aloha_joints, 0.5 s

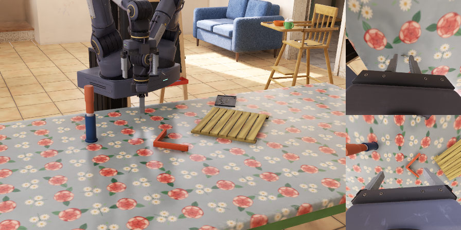R joints 16 15 2 93 -21 69 13, 433 -372 1022, 0 0 -100, 34 94 0, 110. L joints -52 71 11 89 -33 44 -47, 281 -208 800, 1 1 -100, 74 -68 0, 31. Torso joints 509. Base. Camera 1514 -1470 1446, -60 72 -36, 76 65 2
[-0.901, 1.231, 0.196, 1.549, -0.571, 0.761, -0.824, 0.28, 0.280, 0.255, 0.036, 1.620, -0.372, 1.199, 0.224, 1.00, 0.509, 0.000, 0.000, 0.000]

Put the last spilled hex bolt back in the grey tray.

[-0.908, 1.272, 0.198, 1.526, -0.582, 0.741, -0.834, 0.28, 0.280, 0.255, 0.036, 1.619, -0.372, 1.199, 0.224, 1.00, 0.509, 0.000, 0.000, 0.000]
